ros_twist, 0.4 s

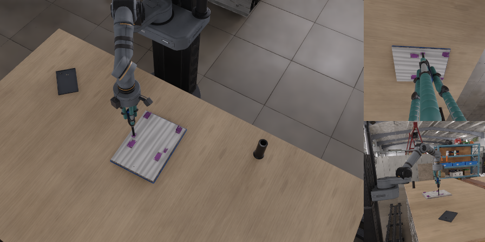R 580 209 161, 2 -1 -100, -65 -76 -1, 30. Base. Camera 1207 814 1475, -46 -27 -84, -52 85 2

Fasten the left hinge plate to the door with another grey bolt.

twist: {linear: {x: -0.001, y: -0.002, z: 0.081}, angular: {x: 0.00, y: 0.00, z: 0.00}}
gripper: {position: 0.010}
cmd_vel: {linear: {x: 0.000, y: 0.000}, angular: {z: 0.000}}
